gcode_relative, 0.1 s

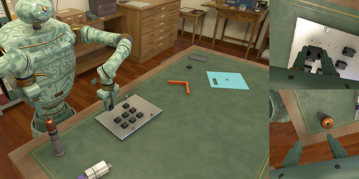R 430 -251 249, 0 0 -100, 99 -13 0, 60. L 511 72 87, 0 0 -100, 5 100 0, 32. Base. Camera 1135 -507 775, -51 65 -57, 79 62 -1

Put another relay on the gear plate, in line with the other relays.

T2 G91 G1 X-0.3 Y1.2 Z-10.0 A0.3 B0.3 C-0.8 S21.6
